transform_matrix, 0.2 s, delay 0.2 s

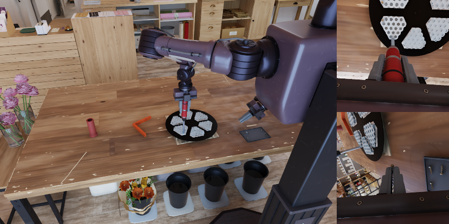R 420 -37 852, 0 79 -61, -10 -61 -79, 2. L 439 292 960, 0 0 -100, 0 -100 0, 29. Base. Camera -520 563 1644, 80 -16 -58, -20 -98 -1
right matrix: 0.995 -0.095 0.005 0.420 -0.062 -0.611 0.789 -0.037 -0.072 -0.786 -0.614 0.852; gripper: 0.002
left matrix: 1.000 -0.001 -0.002 0.439 -0.001 -1.000 0.004 0.292 -0.002 -0.004 -1.000 0.960; gripper: 0.029
base: 0.000 0.000 0.000

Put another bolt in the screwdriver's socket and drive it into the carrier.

right matrix: 0.880 0.475 0.004 0.431 0.214 -0.403 0.890 -0.029 0.424 -0.782 -0.456 0.861; gripper: 0.000
left matrix: 1.000 -0.001 0.001 0.439 -0.001 -1.000 -0.001 0.292 0.001 0.001 -1.000 0.957; gripper: 0.000
